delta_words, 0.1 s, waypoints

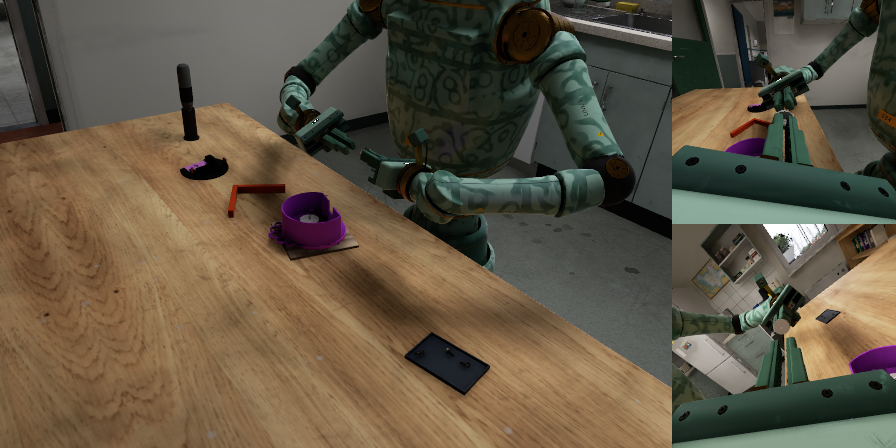R 33 451 1068, 57 1 -82, -75 43 -51, 8. L 76 445 1004, -56 2 83, 80 26 54, 5. Base. Camera 649, 1 52 86, 100 -2 0

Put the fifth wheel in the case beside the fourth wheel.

R right 8 near 8 tipnear 1 open 1 L left 8 up 1 away 10 tipaway 1 close 5
